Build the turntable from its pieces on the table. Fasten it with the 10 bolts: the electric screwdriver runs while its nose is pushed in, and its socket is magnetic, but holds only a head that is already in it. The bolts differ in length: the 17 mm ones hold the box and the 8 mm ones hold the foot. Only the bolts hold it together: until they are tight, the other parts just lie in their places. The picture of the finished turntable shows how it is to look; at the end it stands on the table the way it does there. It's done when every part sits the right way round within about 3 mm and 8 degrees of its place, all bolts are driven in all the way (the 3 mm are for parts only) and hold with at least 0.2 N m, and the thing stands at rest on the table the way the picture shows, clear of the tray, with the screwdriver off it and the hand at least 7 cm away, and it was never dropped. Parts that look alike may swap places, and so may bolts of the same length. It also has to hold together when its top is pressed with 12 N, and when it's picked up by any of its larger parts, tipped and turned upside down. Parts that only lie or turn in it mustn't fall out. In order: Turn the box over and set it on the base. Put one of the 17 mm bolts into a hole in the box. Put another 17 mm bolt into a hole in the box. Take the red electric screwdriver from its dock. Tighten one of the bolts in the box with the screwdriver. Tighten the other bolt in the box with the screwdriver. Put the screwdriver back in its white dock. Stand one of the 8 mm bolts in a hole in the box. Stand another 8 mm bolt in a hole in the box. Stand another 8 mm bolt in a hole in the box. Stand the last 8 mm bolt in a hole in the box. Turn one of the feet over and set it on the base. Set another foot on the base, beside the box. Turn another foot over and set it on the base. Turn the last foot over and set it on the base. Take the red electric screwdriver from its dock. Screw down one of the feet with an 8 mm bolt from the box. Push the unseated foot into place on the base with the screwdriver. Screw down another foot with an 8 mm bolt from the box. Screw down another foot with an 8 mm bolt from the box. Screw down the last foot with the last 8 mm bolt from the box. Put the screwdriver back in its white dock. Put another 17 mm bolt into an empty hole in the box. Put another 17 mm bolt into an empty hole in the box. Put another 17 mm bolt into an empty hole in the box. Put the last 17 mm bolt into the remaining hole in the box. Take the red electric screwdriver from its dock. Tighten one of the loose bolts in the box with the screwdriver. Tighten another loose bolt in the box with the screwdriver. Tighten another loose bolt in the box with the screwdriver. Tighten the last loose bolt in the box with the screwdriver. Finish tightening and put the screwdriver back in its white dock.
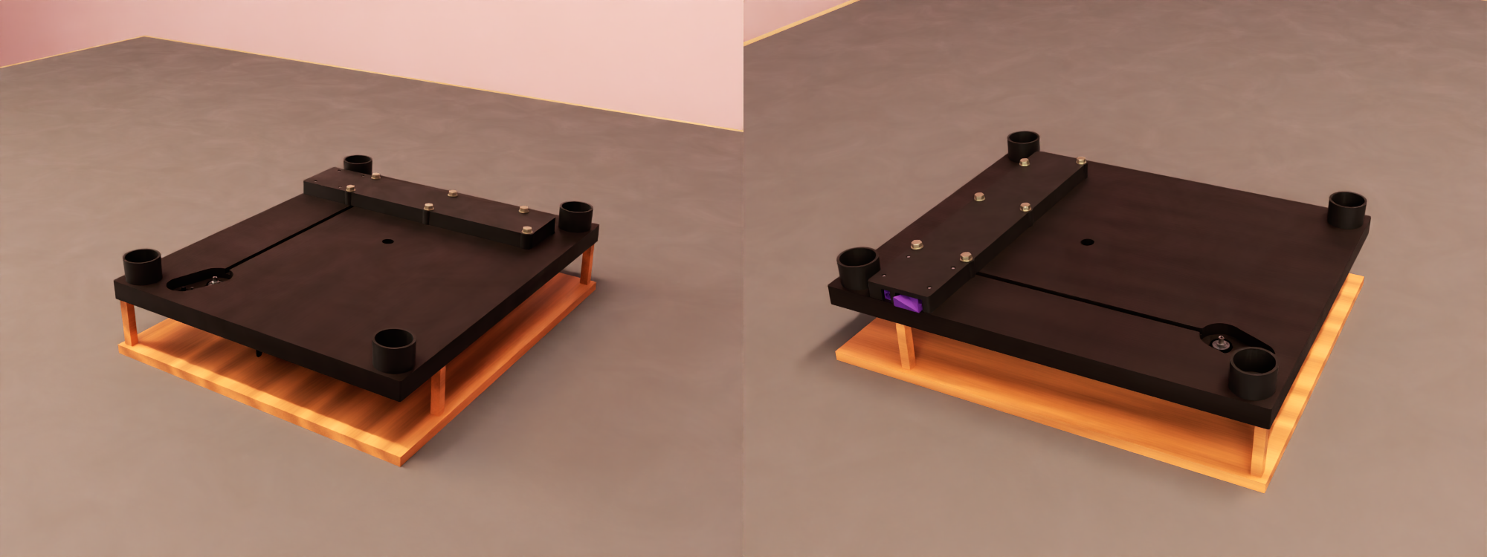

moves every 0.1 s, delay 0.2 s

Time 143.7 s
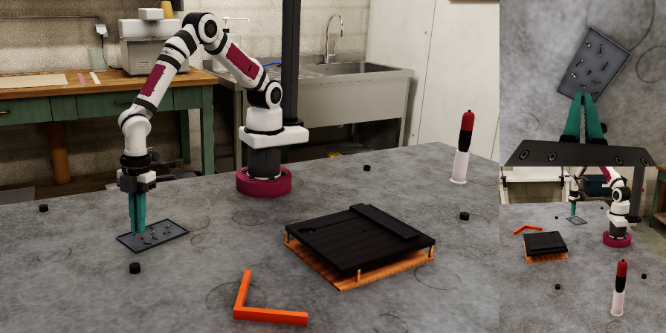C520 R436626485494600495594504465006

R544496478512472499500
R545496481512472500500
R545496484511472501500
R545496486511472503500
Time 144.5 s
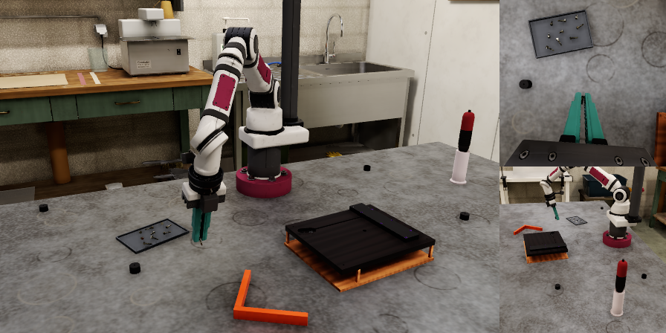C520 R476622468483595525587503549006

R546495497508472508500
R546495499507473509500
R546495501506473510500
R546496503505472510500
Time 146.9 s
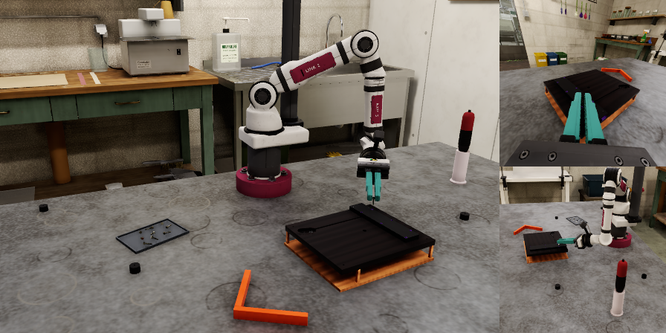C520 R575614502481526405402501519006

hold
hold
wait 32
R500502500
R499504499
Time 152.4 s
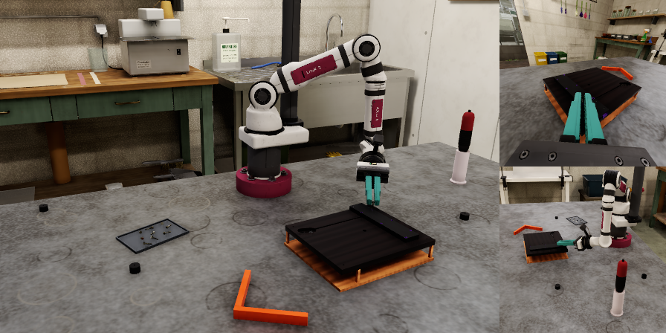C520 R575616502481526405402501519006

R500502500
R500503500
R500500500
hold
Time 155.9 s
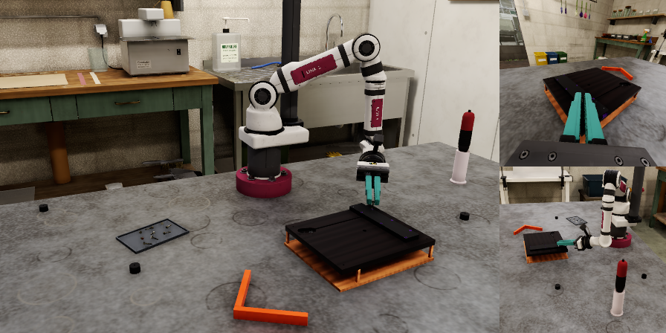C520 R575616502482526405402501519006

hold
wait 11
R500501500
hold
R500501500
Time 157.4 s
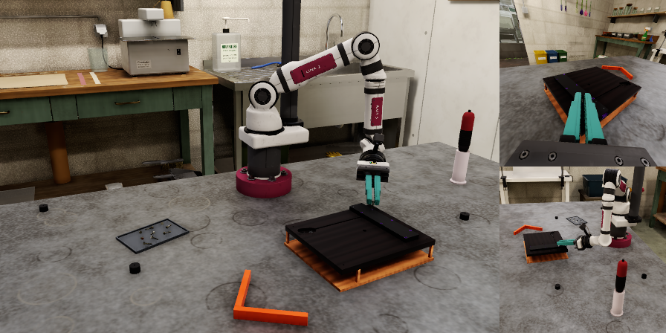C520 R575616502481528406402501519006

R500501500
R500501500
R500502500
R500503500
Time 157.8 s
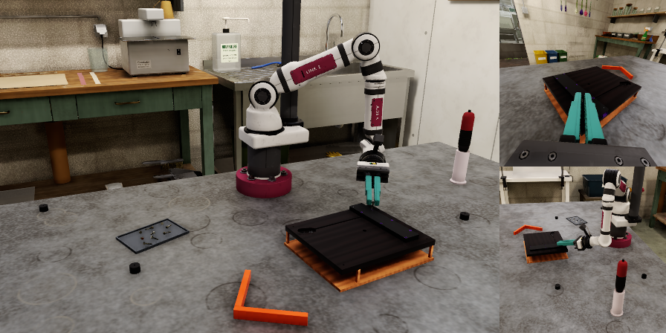C520 R575617502481527406402501520006

R500500500
hold
hold
hold
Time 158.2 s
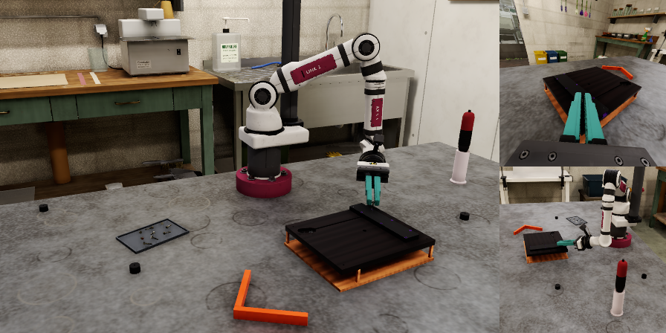C520 R575617502482527406402501519006

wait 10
R500499500
hold
R500499500
hold
hold
hold
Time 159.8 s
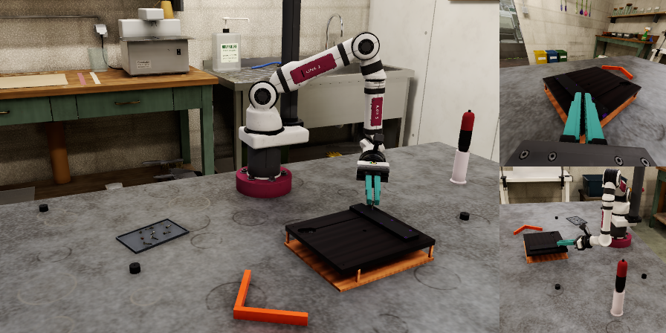C520 R575616502481528406402501519006

hold
hold
hold
hold
hold
hold
hold
hold
hold
hold
R501500500
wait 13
R500501500
hold
hold
R500501500
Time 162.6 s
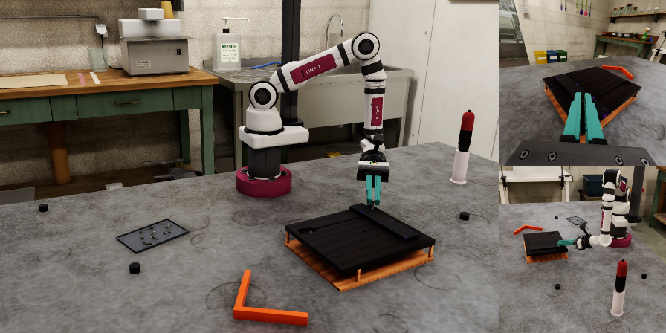C520 R575616502481528406402501520006

hold
R500502500
hold
R500500500
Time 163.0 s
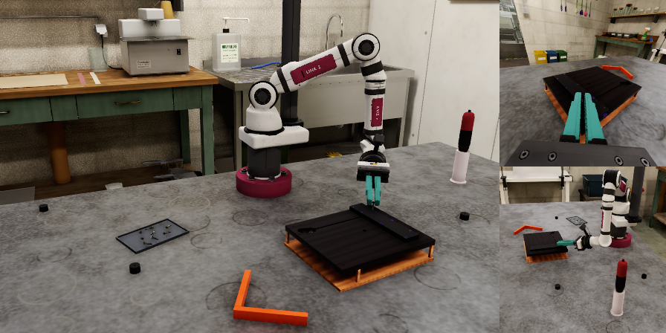C520 R575617502481527406402501520006

hold
hold
hold
hold
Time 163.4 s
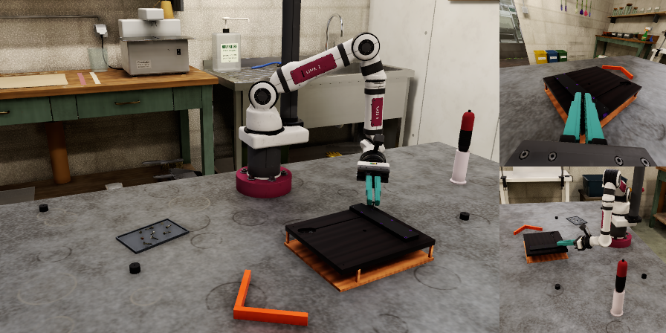C520 R575617502481528406402501519006

hold
hold
hold
hold
hold
hold
hold
hold
hold
hold
R500499500
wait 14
R499499499501501499500
R498499499501501498500
hold
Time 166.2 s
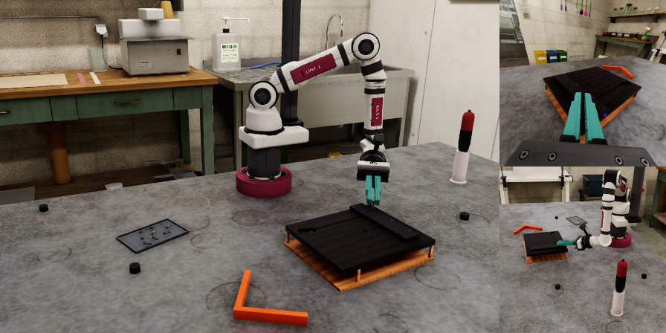C520 R575616502481528406402501520006

hold
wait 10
R500501500
hold
hold
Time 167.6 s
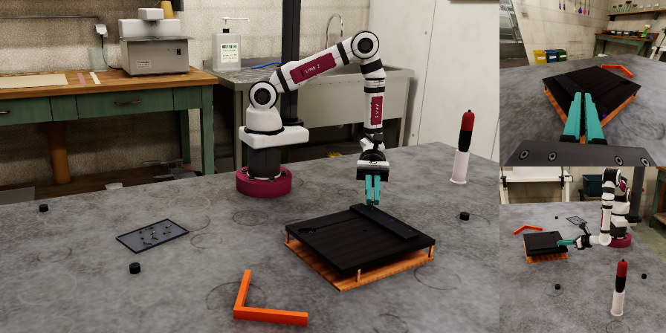C520 R575616502481529406402502520006

R500501500
hold
R500501500
R500502500
R500502500
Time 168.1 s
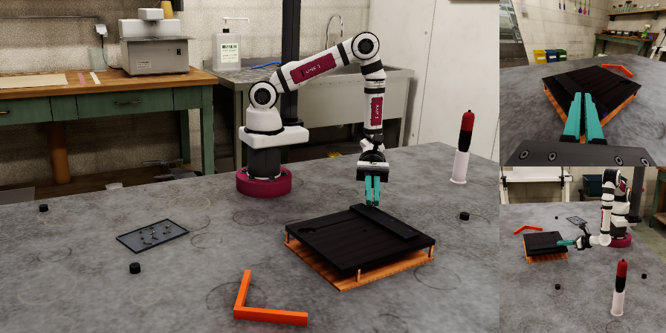C520 R575617502481529406402502520006

R500502500
R500503500
R500504500
hold
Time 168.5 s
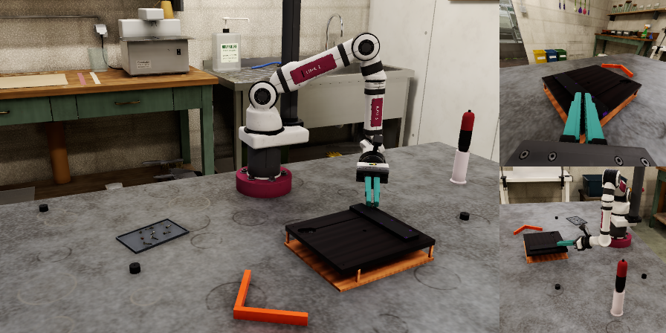C520 R575618502481529406402502520006

R500501500
hold
hold
hold
hold
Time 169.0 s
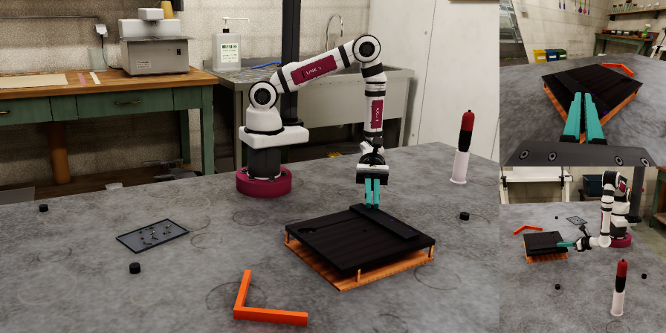C520 R575619502481529406402502520006

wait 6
R500500500500500500515
R500500500500500500506
hold
hold
hold
hold
hold
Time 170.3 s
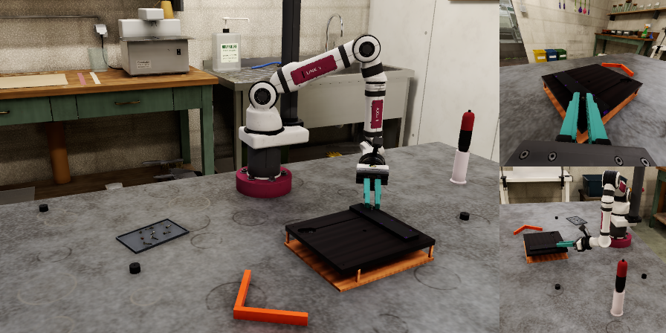C520 R575619502481529406402502520012

R500499500
R500497500
R500495500
R500492500
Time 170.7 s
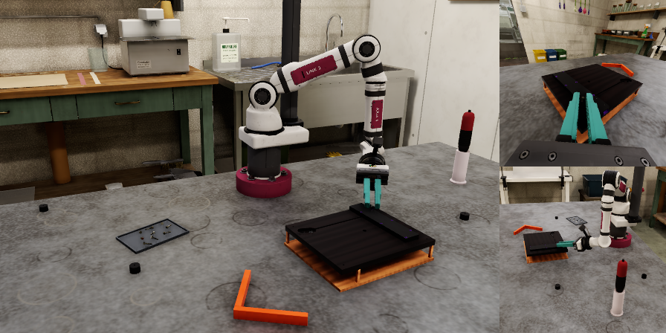C520 R575618502481529406402502520012

R500491500
R500492500
R500495500
hold
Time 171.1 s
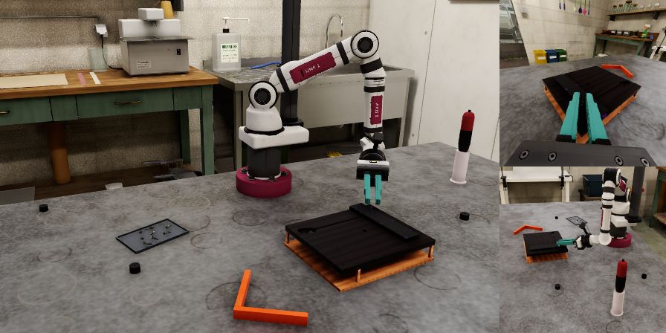C520 R575615502481529406402502520012

hold
hold
hold
hold
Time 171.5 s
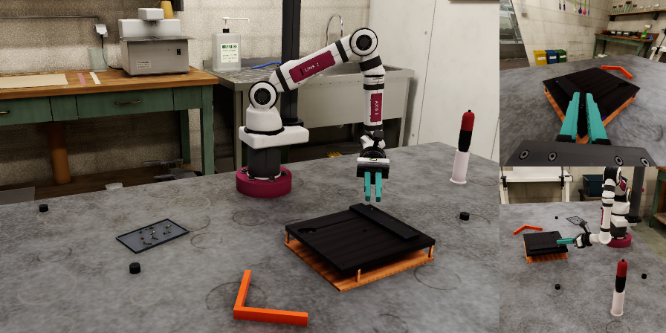C520 R575614502481529406402502520012

hold
hold
hold
hold
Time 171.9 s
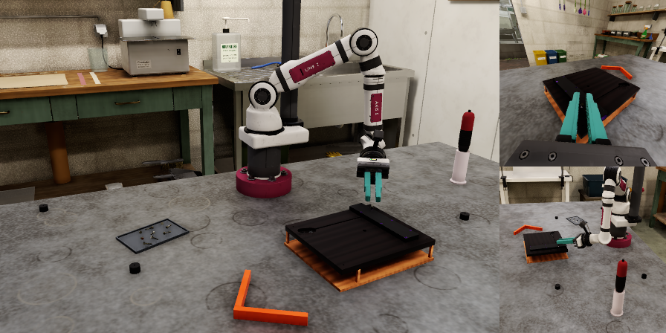C520 R575614502481529406402502520012

hold
hold
hold
hold
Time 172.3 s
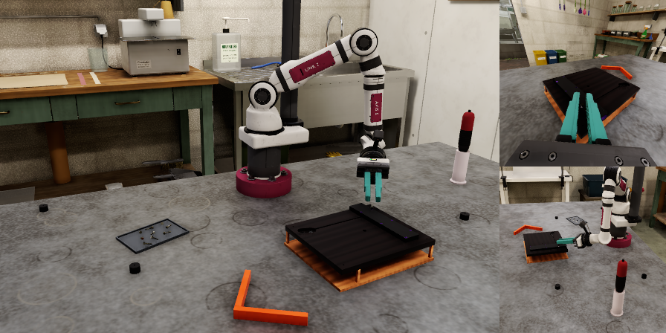C520 R575614502481529406402502520012

hold
hold
hold
hold
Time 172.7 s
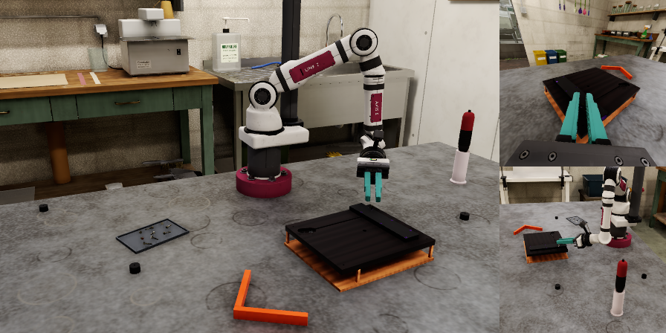C520 R575614502481529406402502520012

hold
hold
hold
hold
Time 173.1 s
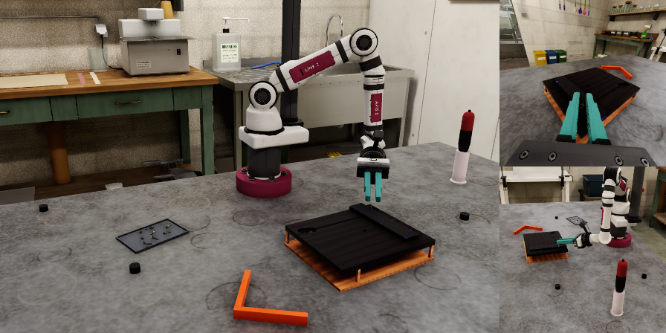C520 R575614502481529406402502520012

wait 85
R499498500500501500504
R497497498501504500500
R494497495502511499500
R489497491504519498500
R484498488505525498500
R481501487506530497500
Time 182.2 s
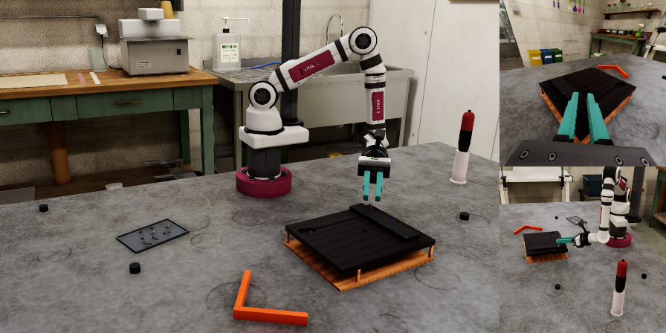C520 R574613501474530408404503528016

R479503487506532496500
R479503487505533495500
R479503487504533494500
R478503488503533494500
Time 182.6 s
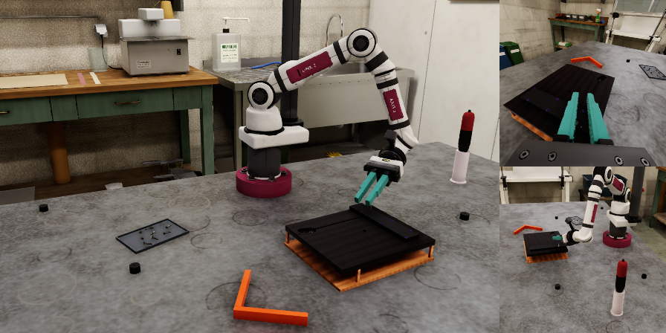C520 R566613495440540431425502566016

R478503489503532494504
R477503489502532493500
R477503490501533493500
R477503491500533493500
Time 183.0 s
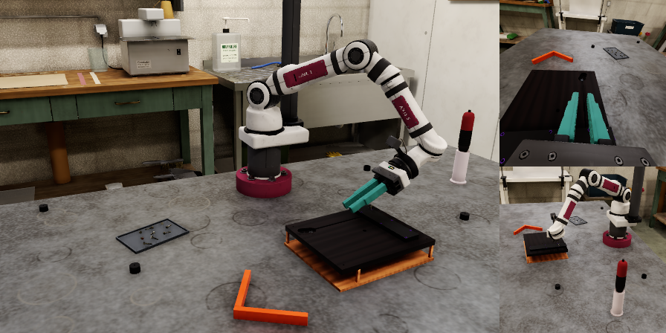C520 R557614489418550471468502595016

R477503491499532493500
R477503491498532493500
R477503493497532494500
R476503494496532494500
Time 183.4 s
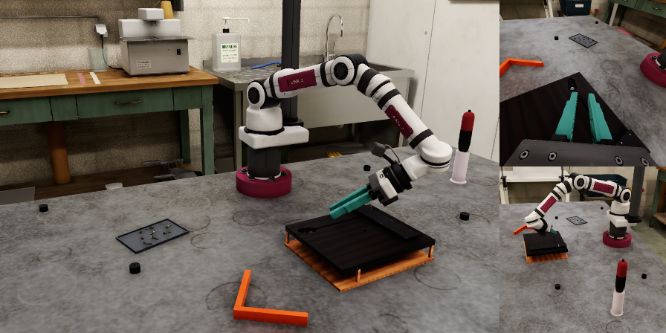C520 R547615483421559514519502598020

R475503494495533494500
R476503494495533495500
R476504495495533496504
R476504496494533496500
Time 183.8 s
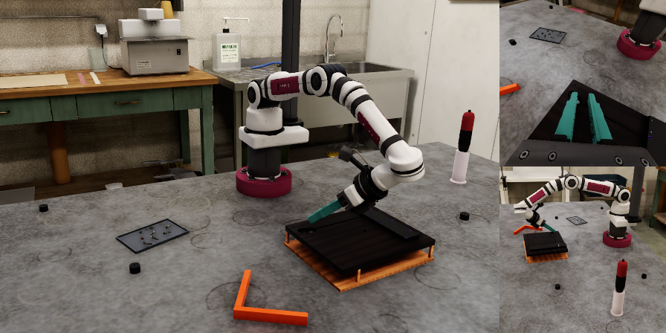C520 R536616480443568546564503577020

R477503497493532497500
R476503497493532498500
R476503497493533498500
R476502498493533499500
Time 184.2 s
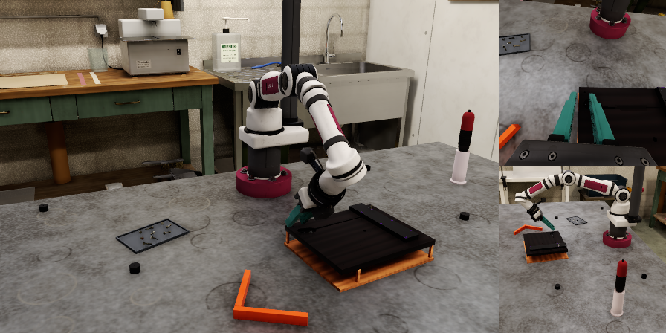C520 R525618477475575561594503535024

R476502499492533501500
R475502499492533502500
R475503500493533502500
R476503501494532503500
